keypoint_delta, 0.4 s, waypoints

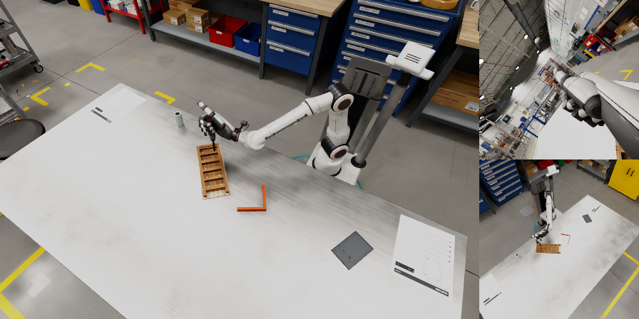R -219 847 872, -95 -6 -32, -32 -8 95, 0, tips 88 138 112, 31 54 85, 8 51 76, -17 53 67, -40 54 86. Base. Camera 1847, 0 78 63, 100 0 0

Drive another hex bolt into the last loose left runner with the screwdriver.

R502500509500496501500497501t502499500i500503498m500503502r500500499l500501498 B500500500
